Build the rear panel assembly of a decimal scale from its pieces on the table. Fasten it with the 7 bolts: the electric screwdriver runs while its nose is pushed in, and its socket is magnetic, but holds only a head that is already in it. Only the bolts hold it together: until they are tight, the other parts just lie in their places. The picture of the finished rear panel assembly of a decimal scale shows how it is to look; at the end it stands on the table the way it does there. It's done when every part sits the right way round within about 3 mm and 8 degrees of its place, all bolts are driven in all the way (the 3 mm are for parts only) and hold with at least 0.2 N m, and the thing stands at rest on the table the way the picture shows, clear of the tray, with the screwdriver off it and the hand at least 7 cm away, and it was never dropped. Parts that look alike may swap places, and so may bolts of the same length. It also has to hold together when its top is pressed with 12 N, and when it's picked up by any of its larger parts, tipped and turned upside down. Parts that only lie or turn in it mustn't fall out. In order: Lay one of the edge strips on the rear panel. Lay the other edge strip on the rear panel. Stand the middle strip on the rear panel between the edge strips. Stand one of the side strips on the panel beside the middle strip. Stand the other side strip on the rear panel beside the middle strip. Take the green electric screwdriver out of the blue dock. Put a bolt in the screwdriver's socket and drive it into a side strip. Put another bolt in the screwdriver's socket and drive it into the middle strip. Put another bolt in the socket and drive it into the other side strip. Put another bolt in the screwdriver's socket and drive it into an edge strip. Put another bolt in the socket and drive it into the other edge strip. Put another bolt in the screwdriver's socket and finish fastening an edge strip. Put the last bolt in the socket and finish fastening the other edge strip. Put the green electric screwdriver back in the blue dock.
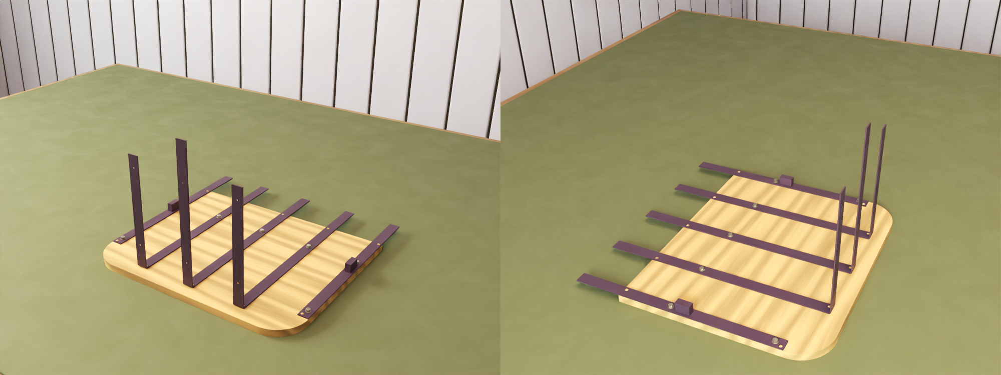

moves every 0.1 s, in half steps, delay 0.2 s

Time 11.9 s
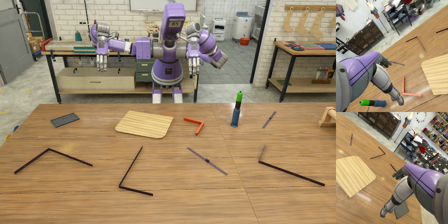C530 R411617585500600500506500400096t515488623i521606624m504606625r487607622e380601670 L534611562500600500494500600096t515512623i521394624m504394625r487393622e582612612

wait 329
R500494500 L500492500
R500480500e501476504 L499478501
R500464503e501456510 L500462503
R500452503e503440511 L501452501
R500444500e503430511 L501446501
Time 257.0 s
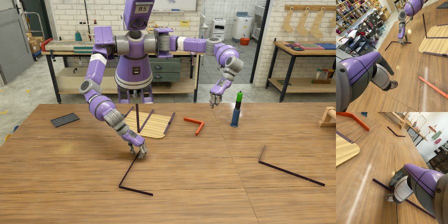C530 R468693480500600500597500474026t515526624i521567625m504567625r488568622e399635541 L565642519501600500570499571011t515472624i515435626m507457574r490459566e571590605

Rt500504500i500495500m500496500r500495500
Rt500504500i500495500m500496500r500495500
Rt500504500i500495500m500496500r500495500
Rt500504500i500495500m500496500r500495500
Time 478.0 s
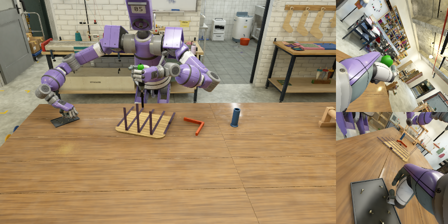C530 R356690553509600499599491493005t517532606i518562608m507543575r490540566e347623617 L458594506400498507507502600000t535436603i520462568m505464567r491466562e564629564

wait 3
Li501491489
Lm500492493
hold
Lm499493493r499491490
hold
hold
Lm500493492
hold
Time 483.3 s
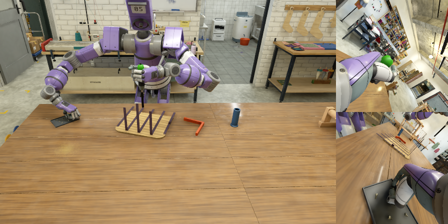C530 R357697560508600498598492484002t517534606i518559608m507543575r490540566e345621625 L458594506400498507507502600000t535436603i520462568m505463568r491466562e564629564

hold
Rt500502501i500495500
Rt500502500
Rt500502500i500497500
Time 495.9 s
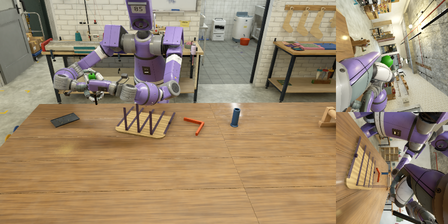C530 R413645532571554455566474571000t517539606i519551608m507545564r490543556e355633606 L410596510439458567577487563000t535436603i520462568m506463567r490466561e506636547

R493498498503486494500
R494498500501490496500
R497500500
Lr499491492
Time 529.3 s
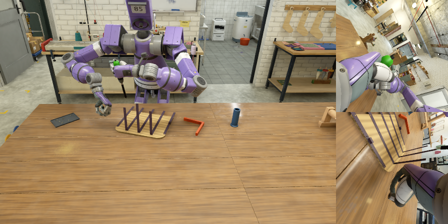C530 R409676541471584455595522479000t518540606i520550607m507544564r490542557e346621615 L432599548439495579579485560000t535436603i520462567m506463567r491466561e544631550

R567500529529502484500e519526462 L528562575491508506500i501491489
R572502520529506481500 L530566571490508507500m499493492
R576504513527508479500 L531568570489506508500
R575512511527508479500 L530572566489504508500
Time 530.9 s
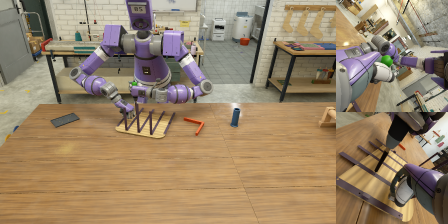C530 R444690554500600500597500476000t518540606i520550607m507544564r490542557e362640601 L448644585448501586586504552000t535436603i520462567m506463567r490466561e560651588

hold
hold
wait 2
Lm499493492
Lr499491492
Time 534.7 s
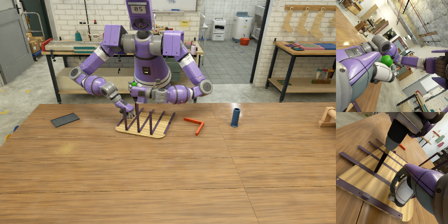C530 R444690554499600500597500476000t518540606i520550607m507544564r490542557e362640601 L447645585448501586586504552000t535436603i520462567m506463567r491466561e559651588

Lm500493493
hold
hold
hold
Lr499490493
Lm499493493
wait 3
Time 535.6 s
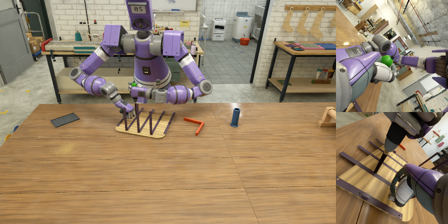C530 R444690554500600500597500476000t518540606i520550607m507544564r490542557e362640601 L447645585448501586586504552000t535436603i520462567m505463567r490466561e559651588

Li500491490m500493492
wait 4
Li502492489
Lm501493492r499491492
hold
hold
hold
Li501491490
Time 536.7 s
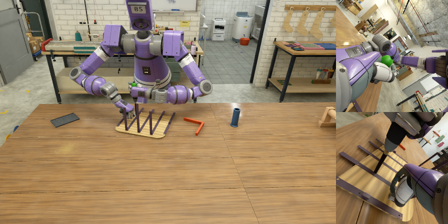C530 R444690554500600500597500476000t518540606i520550607m507544564r490542557e362640601 L447645585448501586586504552000t535436603i520462567m506463567r490466561e559651588

hold
hold
hold
Lm500493493
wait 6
L500500500
L503502500m499493493
L503504500
L500504500
L500504500r500490493
L500504500
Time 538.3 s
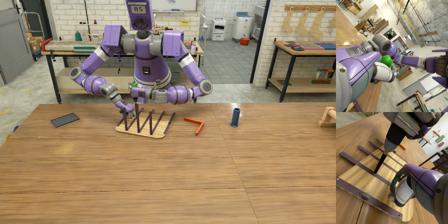C530 R444690554500600500597500476000t518540606i520550607m507544564r490542557e362640601 L447646585448501586586504552000t535436603i520462567m505463567r490466561e559651589

Lm500493493
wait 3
Lr499491492
hold
Lm501493492
hold
hold
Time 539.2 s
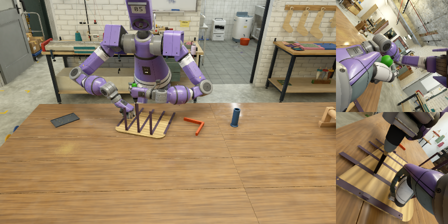C530 R444690554500600500597500476000t518540606i520550607m507544564r490542557e362640601 L447646585448502586586504552000t535436603i520462567m506463567r491466561e559651589

hold
hold
hold
hold
Lm499493492r498491492
hold
hold
hold
hold
Lm500493493
hold
Lr500490492
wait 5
L499502499
hold
L497500500
hold
hold
hold
Lm501493493r498491493
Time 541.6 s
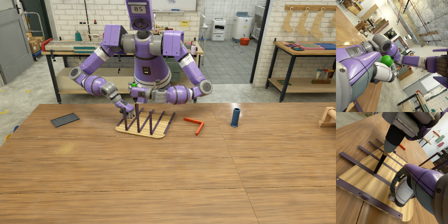C530 R444690554499600500597500476000t518540606i520550607m507544564r490542557e362640601 L447646585448502586586503552000t535436603i520462567m505463567r491466561e559651588

hold
hold
L501500501
hold
hold
Lm500493492r500490493
hold
Li500492489
hold
hold
Lm499493493
Lr499491492
Li501492489
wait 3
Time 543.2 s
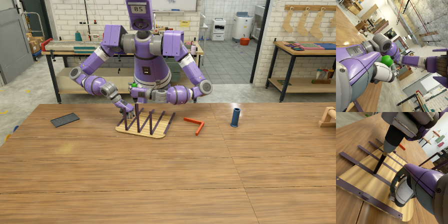C530 R444690554500600500597500476000t518540606i520550607m507544564r490542557e362640601 L447646585448501586586504552000t535436603i520462567m505463567r490466561e559652589

Lm501493493
hold
Li502491490
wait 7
Lm499493492
Li501491490r499490493
hold
L500500500
L500504497
L500506497m500493493
L500506500
L500506500
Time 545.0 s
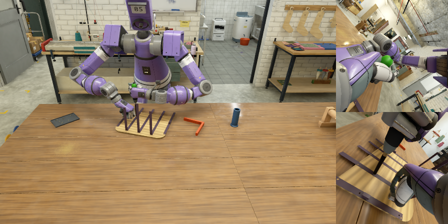C530 R444690554499600500597500476000t518540606i520550607m507544564r490542557e362640601 L447647585448501586586503552000t535436603i520462567m505463567r490466561e559652589

L500506500
L500506500
L501506499m501493492
L501506499
hold
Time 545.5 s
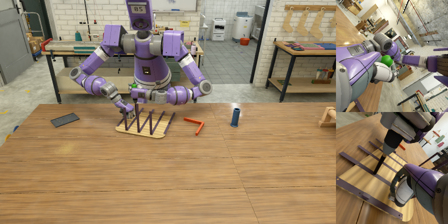C530 R444690554499600500597500476000t518540606i520550607m507544564r490542557e362640601 L447647585448502586586504552000t535436603i520462567m505463567r491466561e559652589

hold
L500506497
hold
Li500492489m499493493
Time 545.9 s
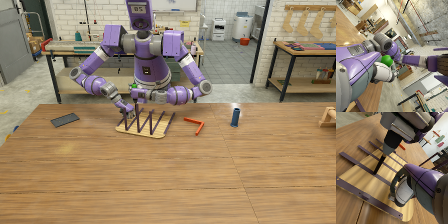C530 R444690554500600500597500476000t518540606i520550607m507544564r490542557e362640601 L447648585448502586586504552000t535436603i520462567m506463567r491466561e559652589

L500506500
hold
L500508497r499491492
hold
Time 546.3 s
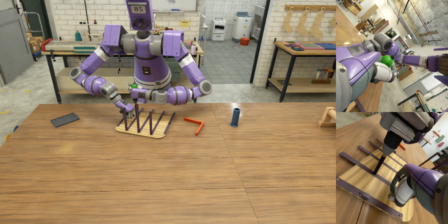C530 R444689554499600500597500476000t518540606i520550607m507544564r490542557e362640601 L447648585448502586586504552000t535436603i520462567m505463567r491465561e559652589

hold
Lm500493492
hold
L501508499i501491490
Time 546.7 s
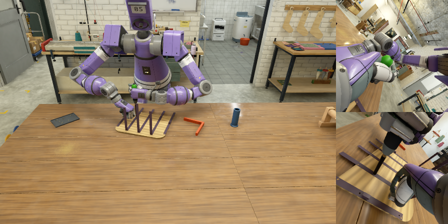C530 R444689554499600500597500476000t518540606i520550607m507544564r490542557e362640601 L447648585448502586586504552000t535436603i520462567m505463567r491466561e559652589

hold
hold
L500508497
hold
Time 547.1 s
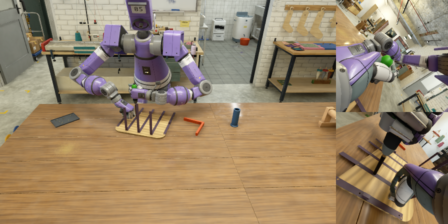C530 R444689554499600500597500476000t518540606i520550607m507544564r490542557e362640601 L447648585448502586586504552000t535436603i520462567m505463567r491466561e559652589

hold
hold
L500508497i502492490
hold
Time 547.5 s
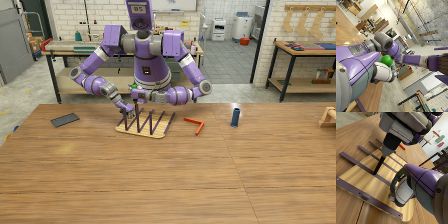C530 R444689554499600500597500476000t518540606i520550607m507544564r490542557e362640601 L447649585448502586586504552000t535436603i520462567m505463567r491466561e559652589

hold
L501508499
hold
hold
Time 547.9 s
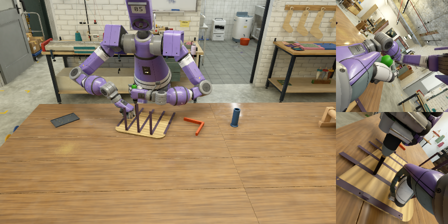C530 R444689554499600500597500476000t518540606i520550607m507544564r490542557e362640601 L447649585448502586586504552000t535436603i521462567m505463567r491466561e559652589

hold
Li501491490
hold
hold
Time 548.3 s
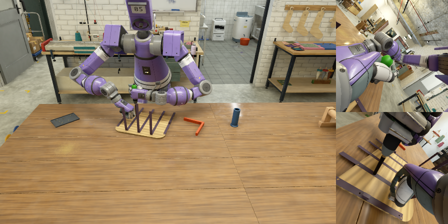C530 R444689554499600500597500476000t518540606i520550607m507544564r490542557e362640601 L447649585448502586586504552000t535436603i521462567m505463567r491466561e559652590

Li500491490
hold
hold
hold
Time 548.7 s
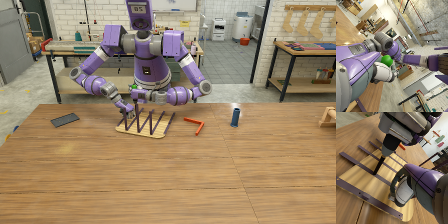C530 R444689554499600500597500476000t518540606i520550607m507544564r490542557e362640601 L447649585448502586586504552000t535436603i520462567m505463567r491466561e559652590

Li501492489
hold
Lm501493493
hold
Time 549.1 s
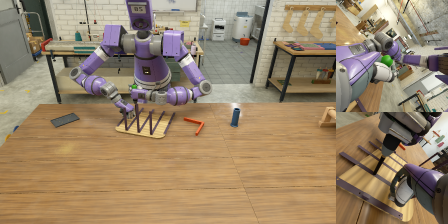C530 R444689554499600500597500476000t518540606i520550607m507544564r490542557e362640601 L447649585448502585585504552000t535436603i520462567m505463567r491466561e559652590

hold
hold
Lm500493493
hold
hold
Lm499493492
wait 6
Lm500493493
hold
hold
hold
Li502492489
hold
hold
hold
hold
Li501491489
hold
hold
hold
Li500491490
hold
Lr499490493
hold
hold
hold
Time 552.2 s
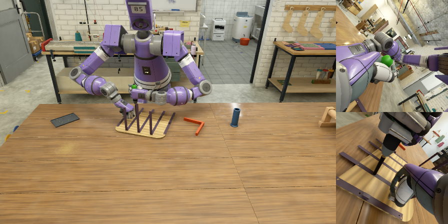C530 R444689554499600500597500476000t518540606i520550607m507544564r490542557e362640601 L447649585448502586586504552000t535436603i520462567m505463567r491466561e559652590

hold
Li501492489
hold
hold
Lm500493492
hold
hold
hold
hold
hold
Lr499491492
hold
hold
hold
Li502491490
hold
hold
hold
hold
Li501491490
hold
hold
hold
hold
Li500491490m500493493
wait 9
Li501492489
hold
hold
hold
hold
hold
hold
Lr499490493
R500496500 L500494497
R500484500 L501450499i502491490
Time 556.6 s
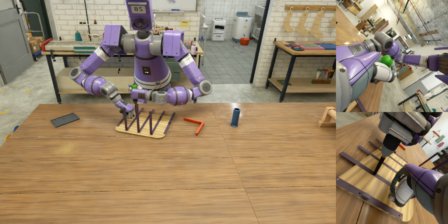C530 R444689554499600500597500476000t518540606i520550607m507544564r490542557e362640601 L447649585448502586586504552000t535436603i520462567m506463567r491466561e559652590

R499470499 L501418499
R500460500 L500420500
R500460500 L500450500
R500466500 L500476500
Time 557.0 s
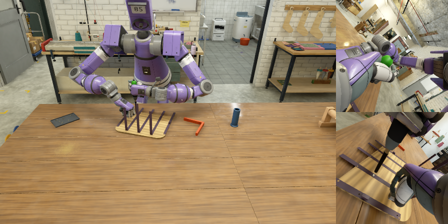C530 R444686554500600499597500476000t518540606i520550607m507544564r490542557e361639600 L447639585448502586586504552000t535436603i520462567m506463567r490466561e560650586

R500476500
R501488501 Li501491490m499493492
R501496501
hold
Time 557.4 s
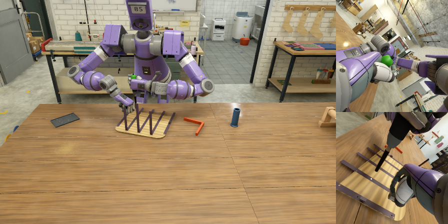C530 R444679554499600499597500476000t518540606i520550607m507544564r490542557e360637599 L447633585448501586586504552000t535436603i520462567m506463567r490465561e561648584

hold
hold
Lm500493493r499491492
hold
hold
hold
Li501491490
Lm501493493
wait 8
Lm499493492
hold
hold
hold
Lm500493493
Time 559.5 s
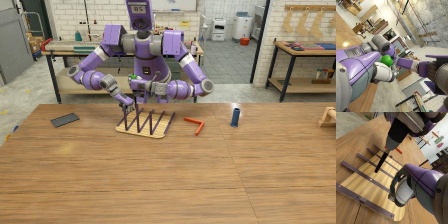C530 R444678554500600500597500476000t518540606i520550607m507544564r490542557e360637599 L447633585448501586586504552000t535436603i520462567m505463567r491466561e561648584

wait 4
Lr500490493
hold
hold
Li500492489m501493493
hold
hold
hold
Lr499491492
Li501492489
hold
Lm500493493
hold
hold
Lm499493493
Lr499490493
hold
hold
hold
Li502491490
hold
Lm500493492
Re507514507
Re519534520
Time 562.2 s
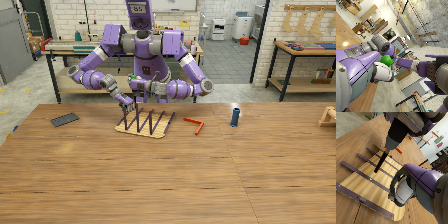C530 R444678554500600500597500476000t518540606i520550607m507544564r490542557e360637599 L447633585448501586586504552000t535436603i520462567m505463567r491466561e561648584

Re528546526 Lm501493493
Re534550526
Re539552526 Li501491490
Re543550525
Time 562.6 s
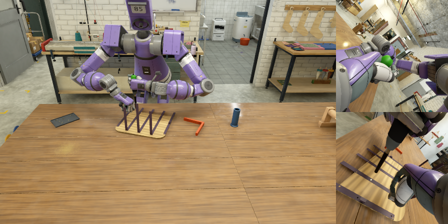C530 R444678554500600500597500476000t518540606i520550607m507544564r490542557e364642602 L447633585448501586586504552000t535436603i520462567m505463567r491466561e561648584

Re531532517
Lr498491492
hold
Lm500493492
